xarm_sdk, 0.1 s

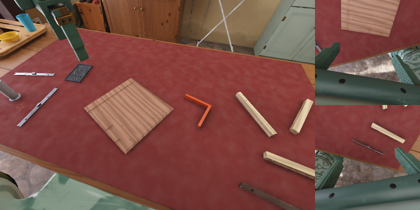R 398 -300 1123, 0 0 -100, 50 -87 0, 110. L 398 300 1122, 0 0 -100, -50 -87 1, 110. Base. Head 17 53. Camera 171 22 1285, 57 18 -80, 29 -96 0
right.set_servo_cartesian([397.8, -299.8, 1122.9, -179.9, 0.2, 30.1])
right.set_gripper_position(850)
left.set_servo_cartesian([397.7, 300.1, 1121.9, 179.7, 0.1, -29.8])
left.set_gripper_position(850)
base.move(0.0, 0.0, 0.0)
head.move(17.1, 53.0)

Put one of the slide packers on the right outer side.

right.set_servo_cartesian([398.5, -299.8, 1122.6, -179.9, 0.2, 30.1])
left.set_servo_cartesian([398.4, 300.1, 1121.7, 179.7, 0.1, -29.8])
base.move(-14.1, 0.0, 0.0)
